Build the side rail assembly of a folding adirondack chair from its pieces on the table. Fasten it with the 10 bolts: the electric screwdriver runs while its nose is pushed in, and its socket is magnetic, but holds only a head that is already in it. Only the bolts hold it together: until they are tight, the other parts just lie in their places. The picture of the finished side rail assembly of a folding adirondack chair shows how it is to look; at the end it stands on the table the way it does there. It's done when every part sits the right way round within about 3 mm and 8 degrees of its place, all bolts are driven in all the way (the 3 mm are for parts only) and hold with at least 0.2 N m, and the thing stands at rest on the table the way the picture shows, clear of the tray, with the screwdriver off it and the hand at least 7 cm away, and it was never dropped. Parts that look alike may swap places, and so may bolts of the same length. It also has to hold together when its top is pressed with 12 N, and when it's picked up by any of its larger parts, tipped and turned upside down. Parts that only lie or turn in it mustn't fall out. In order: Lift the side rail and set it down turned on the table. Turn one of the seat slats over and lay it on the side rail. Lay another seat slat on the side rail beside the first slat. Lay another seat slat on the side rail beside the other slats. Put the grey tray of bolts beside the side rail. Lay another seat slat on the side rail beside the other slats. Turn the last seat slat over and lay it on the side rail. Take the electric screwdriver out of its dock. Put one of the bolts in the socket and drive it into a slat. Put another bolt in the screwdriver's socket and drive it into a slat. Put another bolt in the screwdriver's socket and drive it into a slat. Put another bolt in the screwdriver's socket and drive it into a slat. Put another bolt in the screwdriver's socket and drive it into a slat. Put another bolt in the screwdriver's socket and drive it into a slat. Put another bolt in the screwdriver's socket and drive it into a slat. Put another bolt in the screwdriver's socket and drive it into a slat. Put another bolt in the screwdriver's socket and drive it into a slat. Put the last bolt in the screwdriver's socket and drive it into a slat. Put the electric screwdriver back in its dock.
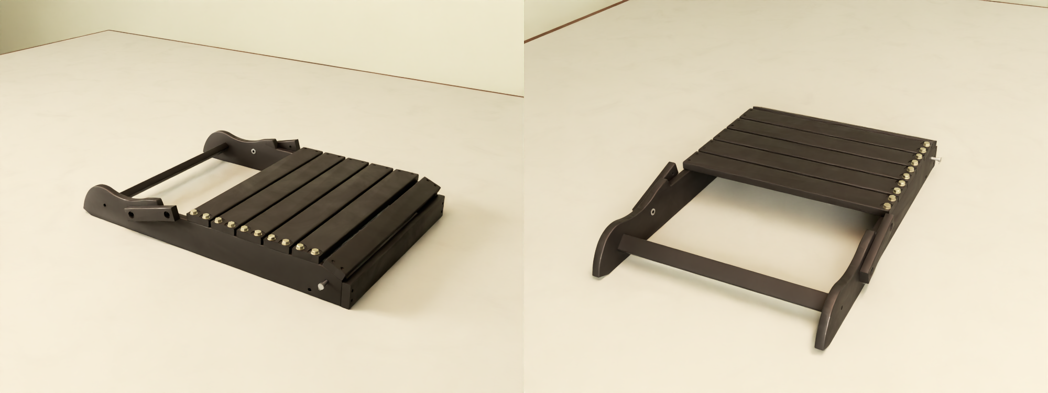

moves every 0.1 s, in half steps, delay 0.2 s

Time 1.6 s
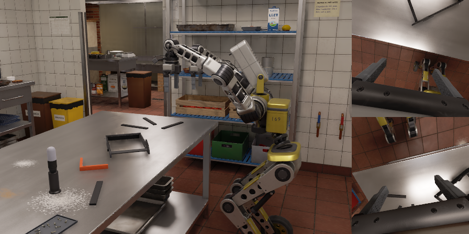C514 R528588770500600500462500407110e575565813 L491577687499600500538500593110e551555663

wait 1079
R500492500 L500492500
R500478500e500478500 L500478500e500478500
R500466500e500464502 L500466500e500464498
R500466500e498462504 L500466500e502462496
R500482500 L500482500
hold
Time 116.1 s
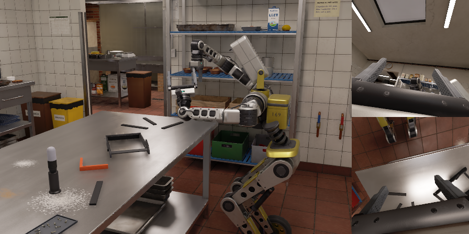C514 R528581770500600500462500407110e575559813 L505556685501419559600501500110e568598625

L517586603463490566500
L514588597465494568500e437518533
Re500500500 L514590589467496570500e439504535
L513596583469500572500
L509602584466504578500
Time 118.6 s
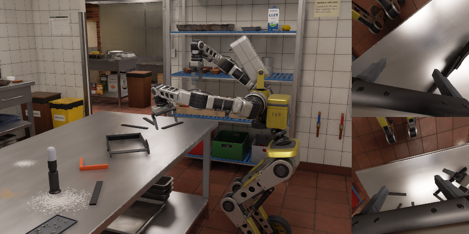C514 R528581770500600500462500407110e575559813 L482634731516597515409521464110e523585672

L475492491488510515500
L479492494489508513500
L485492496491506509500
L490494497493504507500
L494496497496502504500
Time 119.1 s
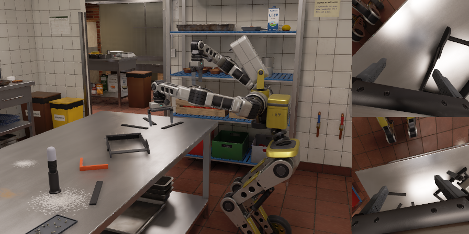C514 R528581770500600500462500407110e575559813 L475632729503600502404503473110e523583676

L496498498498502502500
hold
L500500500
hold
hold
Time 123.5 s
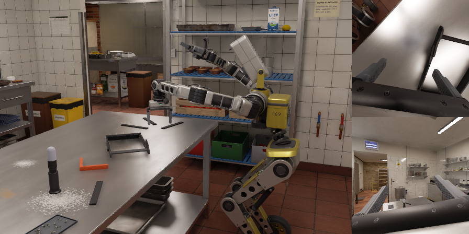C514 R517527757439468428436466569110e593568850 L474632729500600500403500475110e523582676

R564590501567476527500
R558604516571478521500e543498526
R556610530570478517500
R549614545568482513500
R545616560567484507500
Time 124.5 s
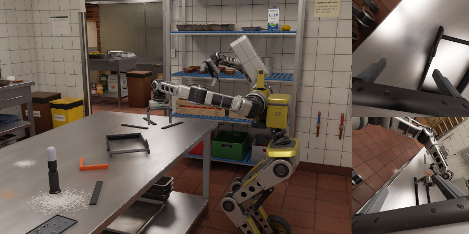C514 R545580778470559425443426464110e616568862 L474631729500600500403500475110e523582676

R539572600553496488500
R541562598549498489500
R540554596545498487500
R540544590541498486500
R539536584537500486500
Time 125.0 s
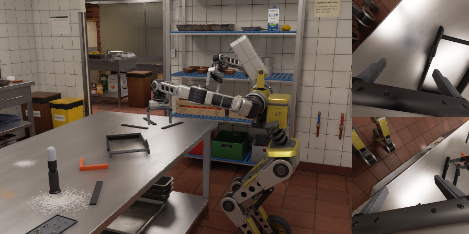C514 R556599805480589458439456434110e625570865 L474631729500600500403500475110e523582676

R537528579533502486500
R536522571529502487500
R533518561525502487500
R530512551523502488500
R527508545519502490500
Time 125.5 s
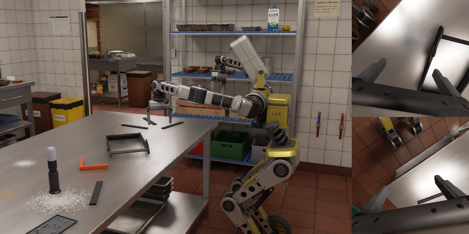C514 R566607825492599486435484426110e630573867 L474631729500600500403500475110e523582676

R522506538515502490500
R519506528511502493500
R514504521510502495500
R507502513506500497500
R503500506
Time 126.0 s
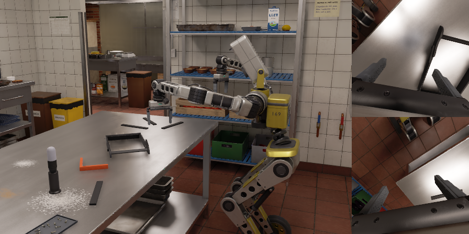C514 R572608834499600499433498426110e633575868 L474631729500600500403500475110e523582676

hold
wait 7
R500500500502500500460 L500500500500500500460
R500500500502500500460 L500500500500500500460
R500500500500500500460 L500500500500500500460
R502500500500500500473 L502500500500500500480
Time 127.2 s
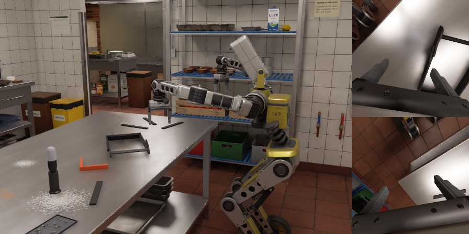C514 R572608835500600500433500426077e633575867 L474631729500600500403500475070e523582676

hold
hold
hold
R500502500
hold
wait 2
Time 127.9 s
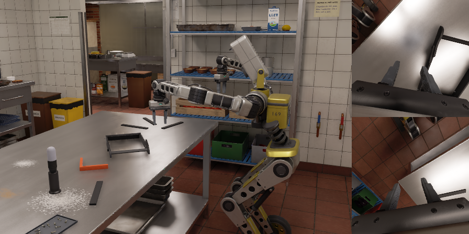C514 R572608835500600500433500426050e633575868 L474631729500600500403500475050e523582676

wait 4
B505500500
B518500500
R496500500500500498500 B534500500
B547500500
B551500500
B546500500
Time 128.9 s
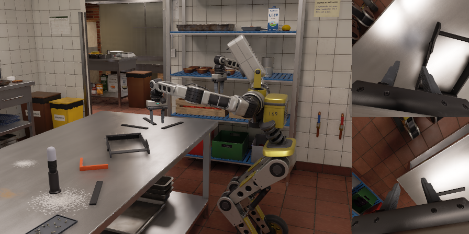C514 R563608838500600501433501426050e621575872 L465631732500600500403500475050e511582681

R502500500 B533500500
B516500500
hold
L502496500
hold
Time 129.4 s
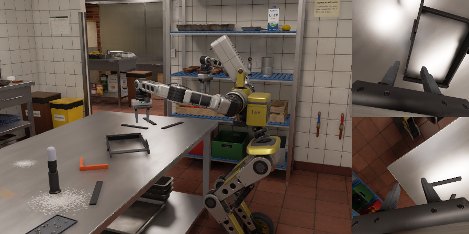C514 R546609845501600500433501426050e607575878 L448632739500600499403500475050e497582687

hold
hold
hold
hold
hold
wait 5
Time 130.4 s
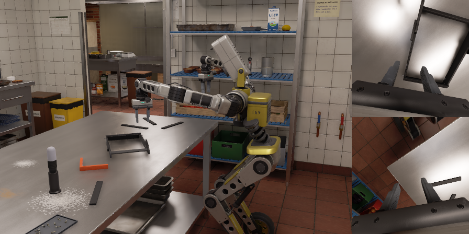C514 R547608845501600500433501426050e607575878 L449631739500600500403500475050e498582687

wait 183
L500502500500500500484
L500510500
L500522502
L500540502
L500558502
L500570502
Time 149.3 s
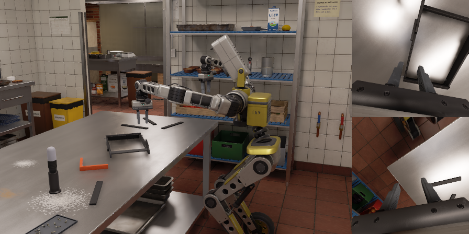C514 R547608845501600500433501426050e607575878 L449636739500600499403500475034e497583686

L498574502
L498572502
L498564502
L500552500
L500540500
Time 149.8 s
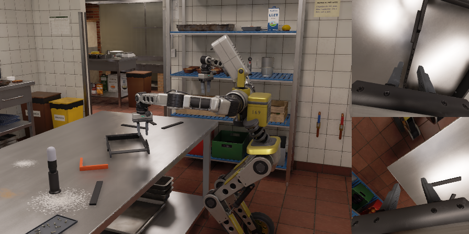C514 R547608845501600500433501426050e607575878 L449654740500600499403500475034e496591686

L500528500
L500518498
L500510498
hold
L500502500
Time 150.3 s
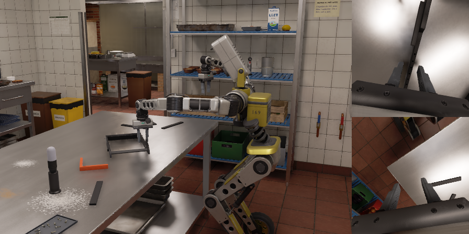C514 R547608845501600500433501426050e607575878 L449662740500600499403500475034e495594686

hold
L500500500
hold
hold
L500500500500500500466
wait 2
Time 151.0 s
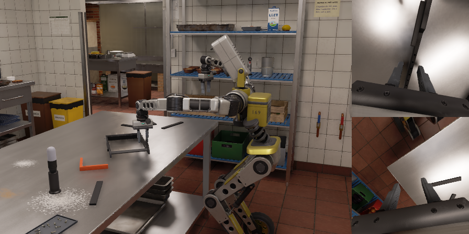C514 R547608845501600500433501426050e607575878 L449662740500600500403500475026e495595686

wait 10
L498498500
L498494500
L500488500
L504480498500502500500
L513474493500506502500
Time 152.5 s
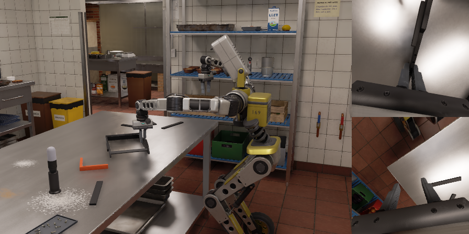C514 R547608845501600500433501426050e607575878 L449661740501600500403501475008e495594686

L521472486500510502500
L532474476500514502500
L541478469498518502500e521482451
L552486462498522502500
L560492455500528500500
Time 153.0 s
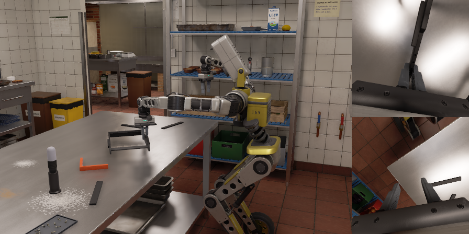C514 R547608845501600500433501426050e607575878 L454655736501600500401501483008e499591678

L563496451500530500500
L561498451500530500500
L561498451500530502500
L559498451500530500500
L555500452498528500500
